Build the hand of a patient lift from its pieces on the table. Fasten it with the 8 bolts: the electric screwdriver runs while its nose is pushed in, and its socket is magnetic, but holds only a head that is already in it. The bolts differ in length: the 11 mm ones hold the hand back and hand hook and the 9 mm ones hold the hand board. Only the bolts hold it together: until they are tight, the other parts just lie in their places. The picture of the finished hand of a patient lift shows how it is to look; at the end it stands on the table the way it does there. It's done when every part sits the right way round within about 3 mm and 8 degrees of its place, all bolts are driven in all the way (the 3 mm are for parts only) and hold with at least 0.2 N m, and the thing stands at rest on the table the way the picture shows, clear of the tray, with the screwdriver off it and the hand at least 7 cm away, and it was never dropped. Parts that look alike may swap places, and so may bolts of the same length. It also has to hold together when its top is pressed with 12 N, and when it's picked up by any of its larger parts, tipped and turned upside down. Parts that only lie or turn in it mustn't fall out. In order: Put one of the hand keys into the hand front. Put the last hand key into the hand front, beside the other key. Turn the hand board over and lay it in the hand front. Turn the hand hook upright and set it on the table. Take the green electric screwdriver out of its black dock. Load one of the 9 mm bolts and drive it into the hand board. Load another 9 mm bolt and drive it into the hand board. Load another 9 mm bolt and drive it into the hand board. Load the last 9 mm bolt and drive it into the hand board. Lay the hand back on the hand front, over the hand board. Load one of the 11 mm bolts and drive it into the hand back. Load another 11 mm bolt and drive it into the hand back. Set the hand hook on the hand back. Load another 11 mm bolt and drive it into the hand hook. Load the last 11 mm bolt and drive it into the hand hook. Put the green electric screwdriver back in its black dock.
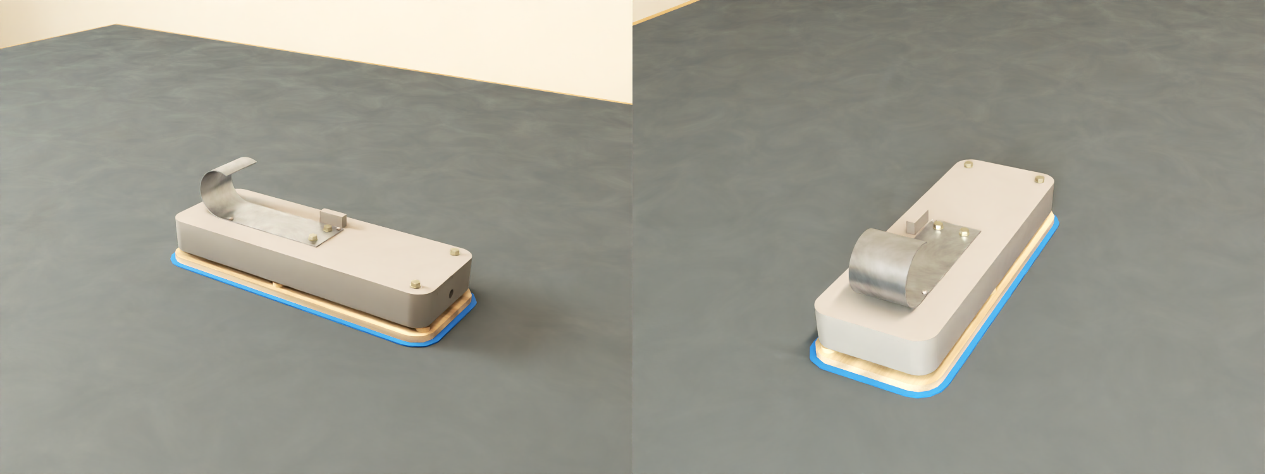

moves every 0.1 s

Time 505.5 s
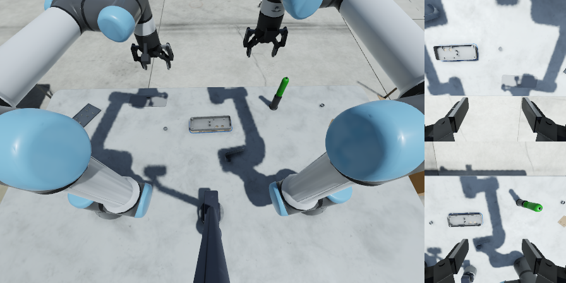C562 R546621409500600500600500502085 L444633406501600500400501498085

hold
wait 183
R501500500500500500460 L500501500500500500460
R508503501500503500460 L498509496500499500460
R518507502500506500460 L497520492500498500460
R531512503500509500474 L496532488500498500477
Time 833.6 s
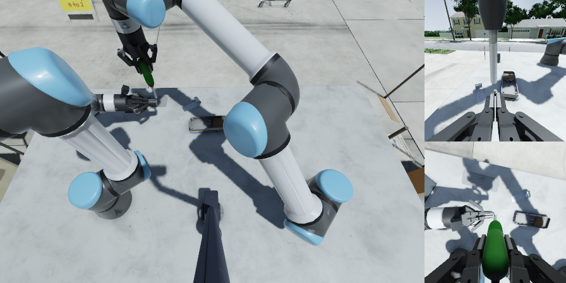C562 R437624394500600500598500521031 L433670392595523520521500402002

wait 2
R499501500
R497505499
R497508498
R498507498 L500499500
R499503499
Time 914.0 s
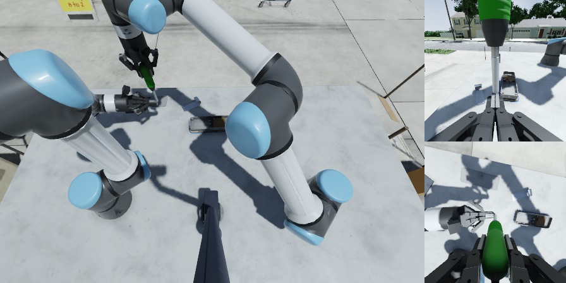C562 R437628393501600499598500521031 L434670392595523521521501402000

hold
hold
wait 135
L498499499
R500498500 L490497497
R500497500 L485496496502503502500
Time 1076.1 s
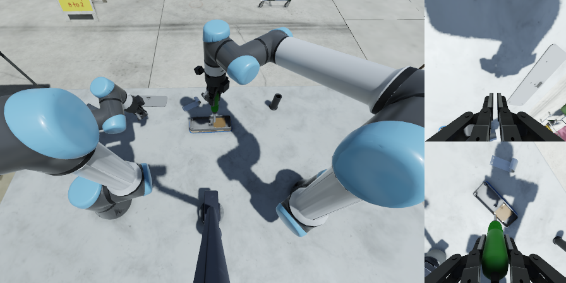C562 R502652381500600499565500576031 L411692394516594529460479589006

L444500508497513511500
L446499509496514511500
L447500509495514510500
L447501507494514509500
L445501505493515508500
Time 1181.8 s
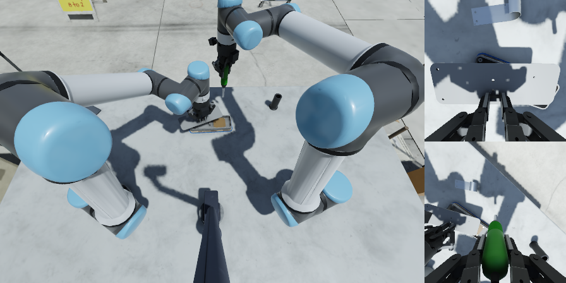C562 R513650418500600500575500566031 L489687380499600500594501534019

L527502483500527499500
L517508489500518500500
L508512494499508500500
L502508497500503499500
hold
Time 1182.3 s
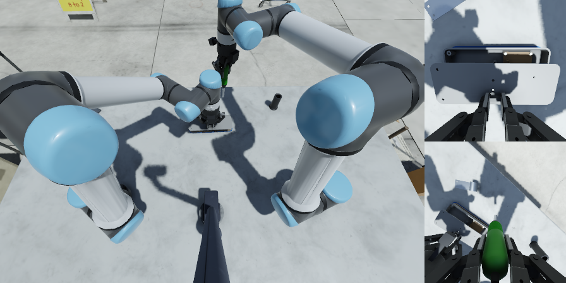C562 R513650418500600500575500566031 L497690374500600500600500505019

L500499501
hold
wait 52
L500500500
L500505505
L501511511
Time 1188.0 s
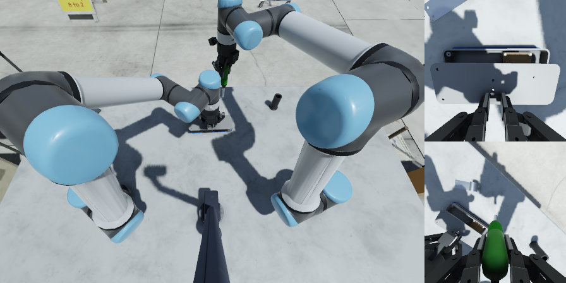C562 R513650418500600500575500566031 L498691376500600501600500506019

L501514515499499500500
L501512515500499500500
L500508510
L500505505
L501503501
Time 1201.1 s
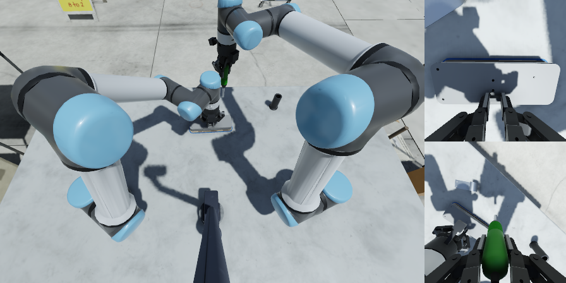C562 R513650418500600500575500566031 L498697381500600500600500506019

L500499500500500500515
L500500500500500500509
hold
L500500500
hold
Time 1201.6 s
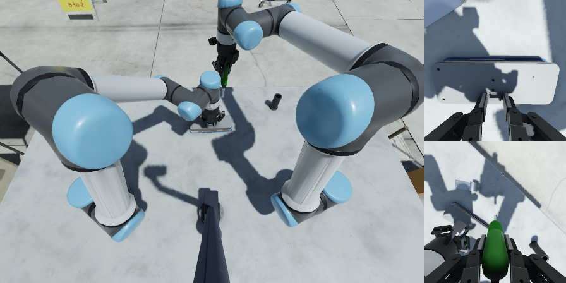C562 R513650418500600500575500566031 L498697381500600500600500506028

hold
L500497500
L501489500
L499480501
L494476502500499500500
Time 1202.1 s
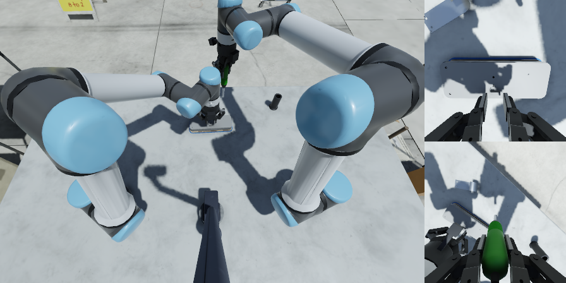C562 R513650418500600500575500566031 L497691381500600500600500507028

L484478503500497500500
L470487505500495500500
L458497507500493500481
L450502509499491501500
L447503509499491501500
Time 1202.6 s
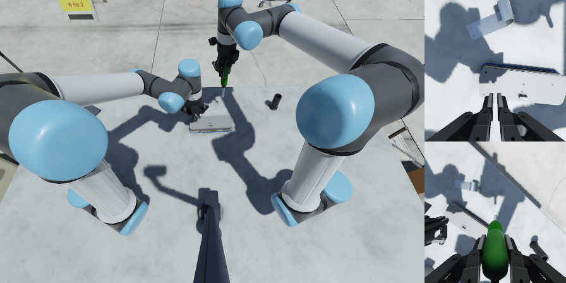C562 R513650418500600500575500566031 L480686384500600500599500517007

L447504508500491501500
L449504508500491501500
L450503510500491501500
L451503511500492501500
L450502510500492501500
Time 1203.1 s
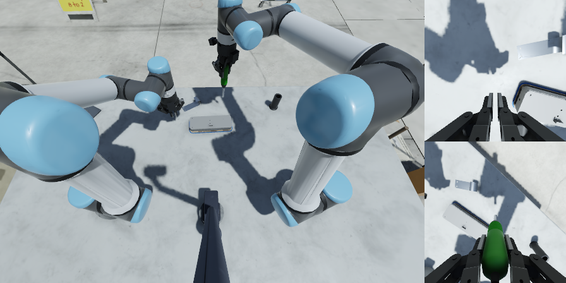C562 R513650418500600500575500566031 L452688390501600500594500533007

L447502509500491501500
L447501508500491501500
L447501507500491501500
L449502506500491501500
L450502507500491501500
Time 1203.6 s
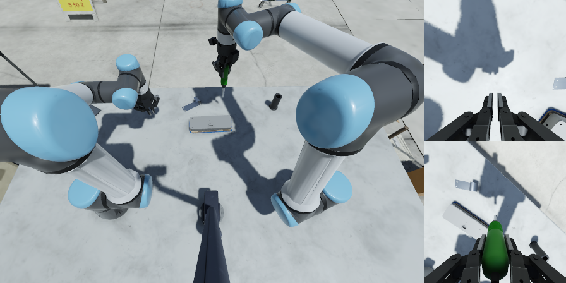C562 R513650418500600500575500566031 L424689394501600500587499549007

L450501507500491501500
L448501507500491501500
L446502508500491501500
L445503509500491501500
L446503510500491501500
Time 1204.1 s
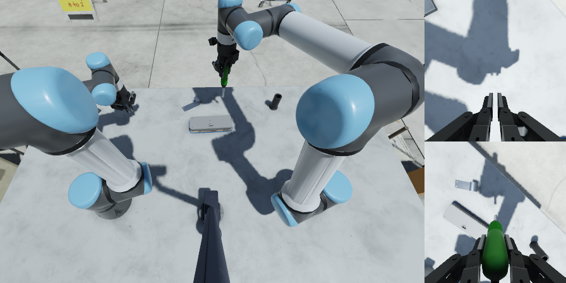C562 R513650418500600500575500566031 L392690398501600500577499564007

L447503510500491501500
L449504510500492501500
L450505509500492501500
L449504509500491502500
L449503508500491501500
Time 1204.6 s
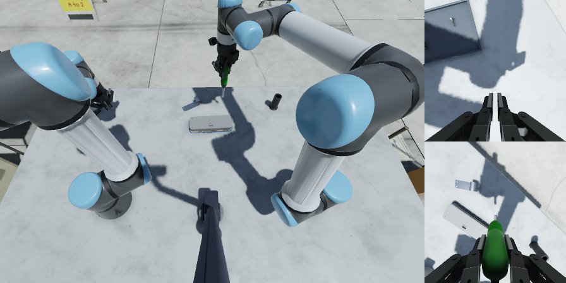C562 R513650418500600500575500566031 L364692403500600500565500576007

L449501508500491501500
L448500509500491501500
L448501509500491501500
L451504509500492501500
L457508508500493501500
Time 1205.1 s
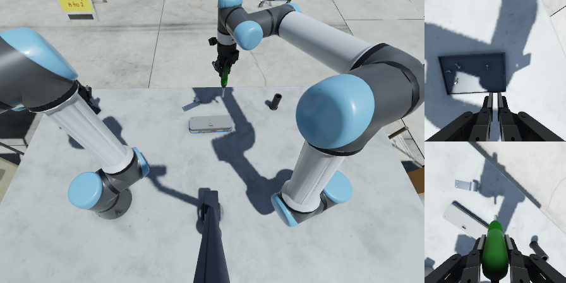C562 R513650418500600500575500566031 L337693408500600500552500585007

L467511506500494500500
L481515503500496500500
L492515502
L498510501
hold
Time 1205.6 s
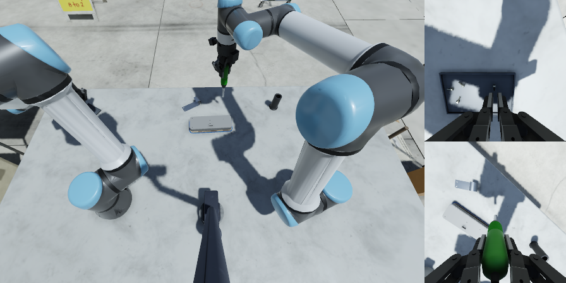C562 R513650418500600500575500566031 L329700409501600500548500588007

hold
hold
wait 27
L500501500
L500505499500499500500
L500508499
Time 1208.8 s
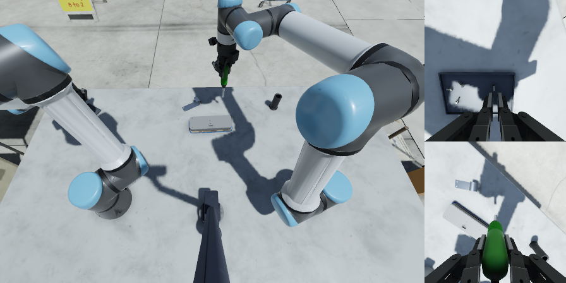C562 R513650418500600500575500566031 L330700409500600500548500588007

L500507499500499500500
L500504499
hold
L500501500
hold
hold
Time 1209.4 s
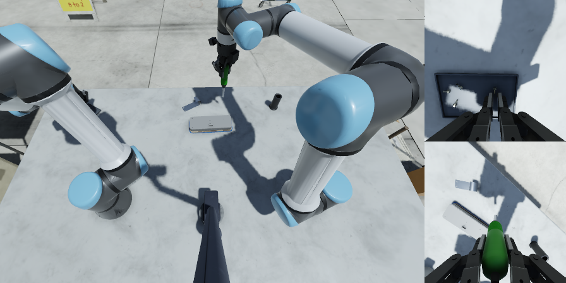C562 R513650418500600500575500566031 L330703409500600500547500588007

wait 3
L500502500
L500504499
L500505499
L500503499
L500502500
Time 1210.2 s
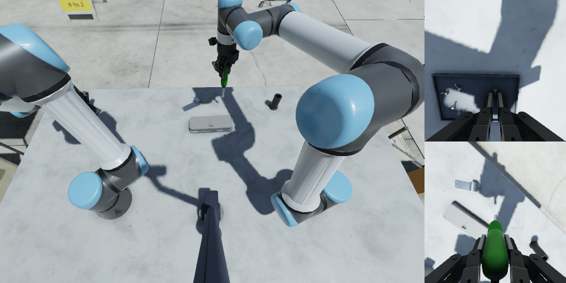C562 R513650418500600500575500566031 L330704409500600500547500588007

hold
L500502500
L500502500
hold
L500501500
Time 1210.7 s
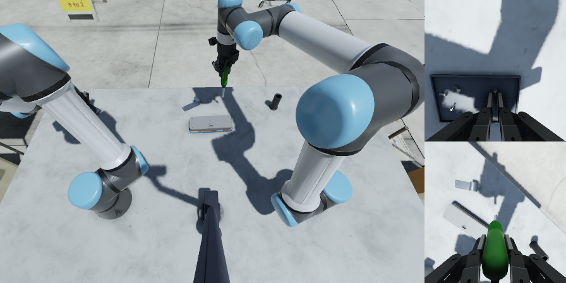C562 R513650418500600500575500566031 L329705409500600500547500588007

hold
hold
L500501500
L500501500500500501493
L500500500500500500500
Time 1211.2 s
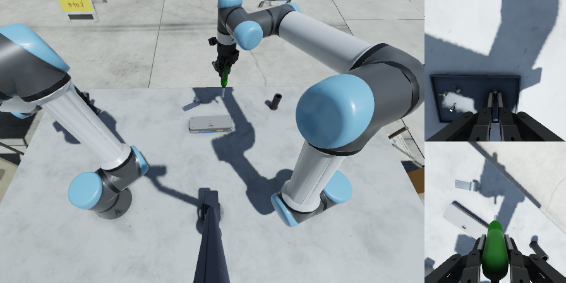C562 R513650418500600500575500566031 L329705409499600500547500588002

hold
hold
hold
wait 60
R494497498500501500500 L500494500
R486494495500503500500 L500485499
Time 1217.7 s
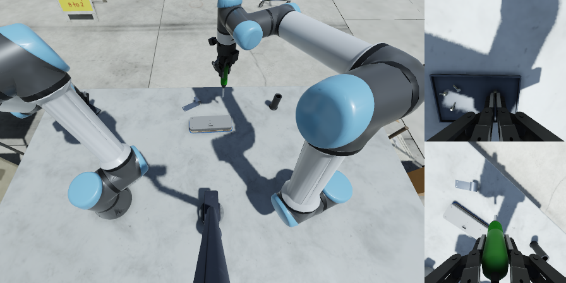C562 R513650418500600500576500565031 L330705409500600500547500588002

R473488492500505500500 L505476499500496498500
R461482489500507500500 L513471499499489494500
R454480487500508500500 L523474498498481490500
R451481487500508501500 L531482496496473486500
R452482487500509501500 L535491495494469485500
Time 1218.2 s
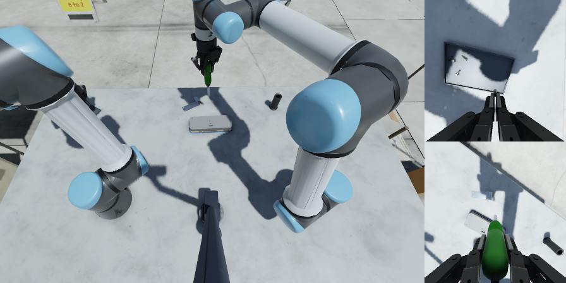C562 R492641412501600500584499555031 L339692407513599499521498598002

R454481486500509501500 L536494495493468484500
R453480485500509500500 L537494495491468484500
R452481484500509500500 L536494495489468484500
R452482484499509501500 L536495495487469484500
R453482486499508501500 L535494494486470485500
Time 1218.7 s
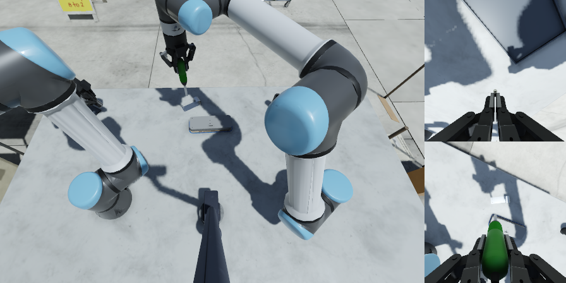C562 R466631403501600500592499540031 L358689405541591498465518592002

R452481486500508501500 L536493493484470485500
R451481484500509500500 L536493493483471486500
R452481484500509500500 L535494494482472486500
R455484485500508500500 L534494495480472486500
R467494489499506501500 L533494495479473486500
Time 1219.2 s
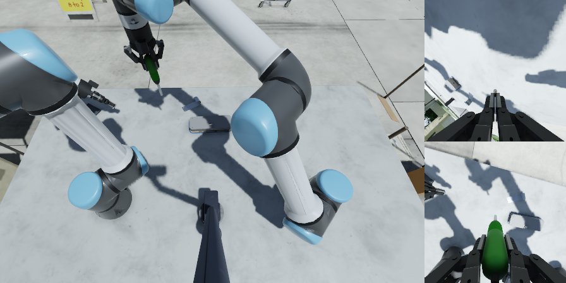C562 R440621395501600501597499524031 L377685401563578499434555551002

R482507494499503501500 L532494494478474486500
R494510499 L531494494477475486500
R499504500 L532494494475476486500
L532493495474477487500
R500499500 L530491495474478487500
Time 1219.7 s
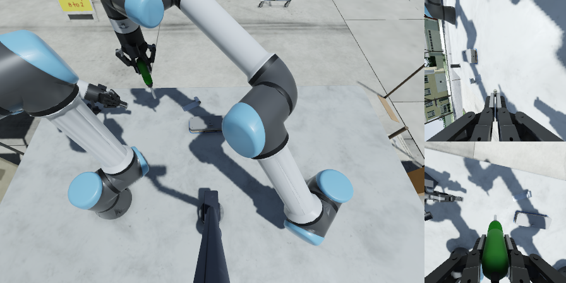C562 R436623393500600500598500522031 L394682398580560501440580490002

L530492494474478487500
L531494494473479487500
L532495495472480487500
L530495496472482487500
L530494496471483487500
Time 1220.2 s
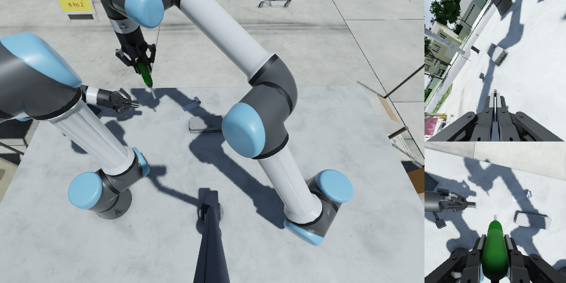C562 R435623393500600500598500522031 L411678396590542508474569433002

L531494496471483486500
L529494496471484487500
L528495495470485487500
L528494496471486487500
L526493497473487488500
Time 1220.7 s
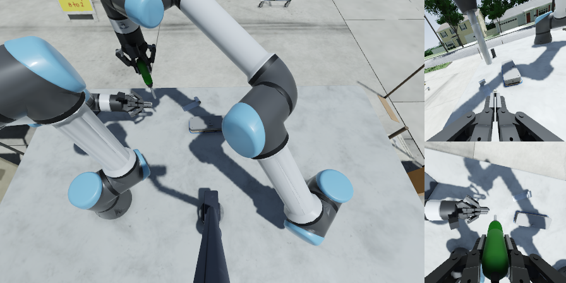C562 R435623393500600500598500522031 L427675393595525516510524403002

L519490497479490490500
L512487497488494494500
L506488498494497497500
hold
hold
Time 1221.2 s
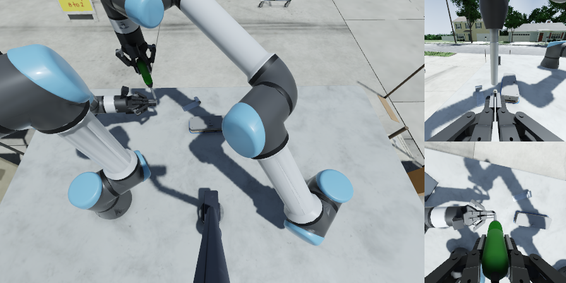C562 R435623393500600500598500522031 L433670392596520521522500402002

hold
hold
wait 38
R500500500
R500504500
R500508500
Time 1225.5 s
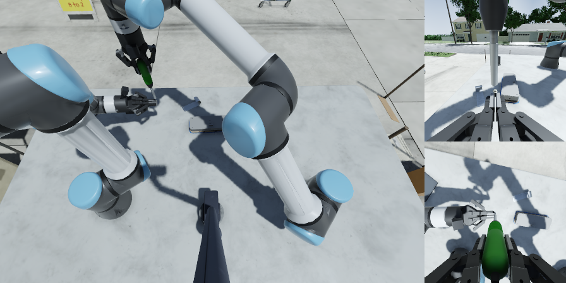C562 R435624393500600500598500522031 L433670392596519521522500402002

R500508500
R499505500
hold
hold
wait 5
R500500500
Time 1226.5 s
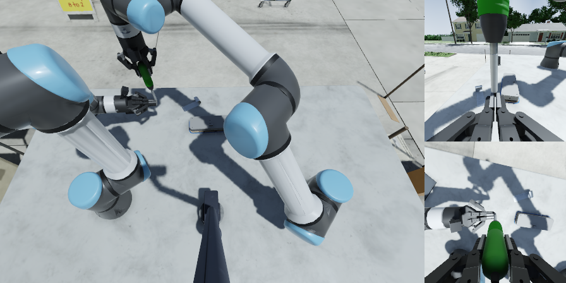C562 R435627393500600500598500522031 L433670392596519521522500402002

R501500499
hold
R501500499
R501500500
R501500501
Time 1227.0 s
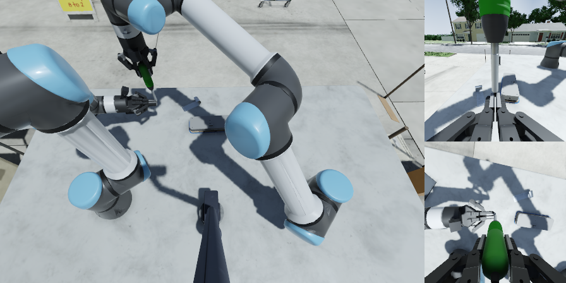C562 R436627393500600500598500522031 L433670392596519521522500402002

L500499500
R500500501
R499501500
R498501500
R498501499
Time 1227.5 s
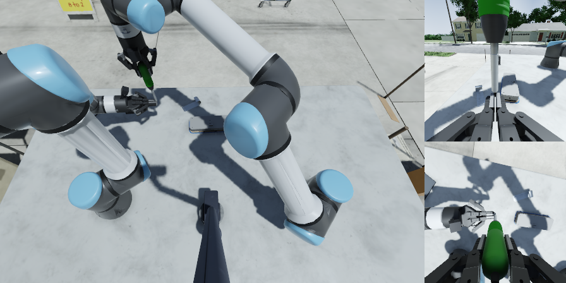C562 R435627393500600500598500522031 L433670392596520521522500402002

hold
R499501499
R500501499
hold
R501500500
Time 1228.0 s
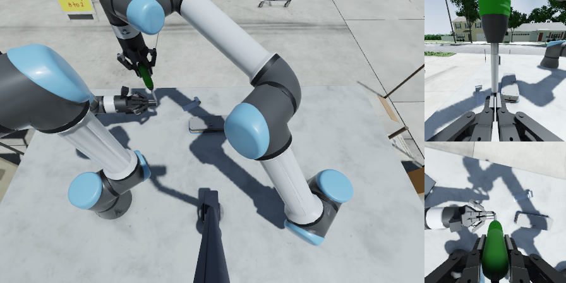C562 R435627393500600500598500522031 L433670392596520521521500402002

R501500501
hold
hold
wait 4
R500500500500497500500
R500500500500487500500
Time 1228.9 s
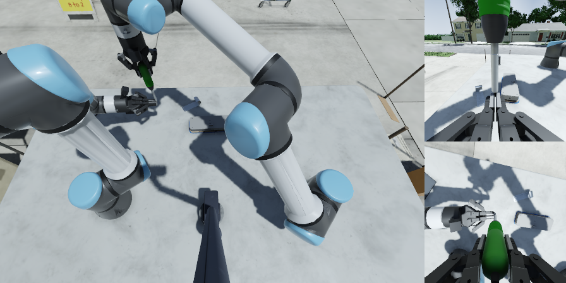C562 R436627393500600500597500523031 L433670392596520521522500402002

R499500500500477500500
R499500500500472500500
R499500500500472500500
R500500500500474500500
R500500500500482500500
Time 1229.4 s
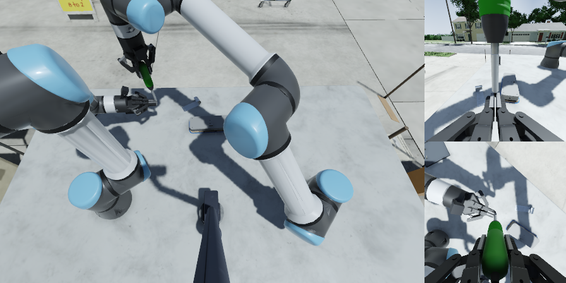C562 R435627393500600500575500566031 L433670392596520521522500402002

R500500500500504500500
R500500501500523500500
R500500501500532500500
R500500501500533500500
R500500500500532500500
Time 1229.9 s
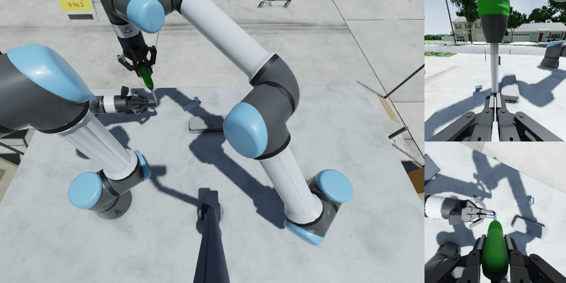C562 R435627393500600499594500534031 L433670392596520521522500402002

R500500500501532500500
R500500500501532500500
R500500500500532500500
R500500500500532500500
R500500499500523500500
